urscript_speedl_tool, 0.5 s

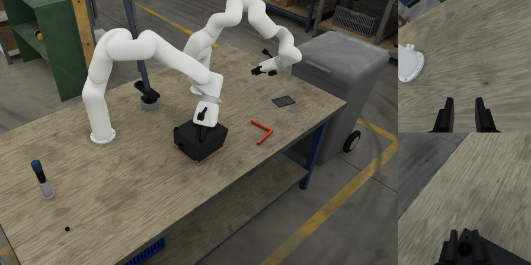R 25 1014 1160, -21 77 -61, -95 0 33, 16. L 356 1061 1799, -69 61 38, 70 44 56, 25. Camera 1172, 1 65 76, 100 -1 0

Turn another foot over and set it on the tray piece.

speedl(in_tool([0.000, 0.000, 0.000, 0.00, 0.00, 0.00]), a=5) # right
rq_move(225) # right
speedl(in_tool([0.081, 0.205, 0.041, -0.32, -0.10, -0.35]), a=5) # left
rq_move(182) # left
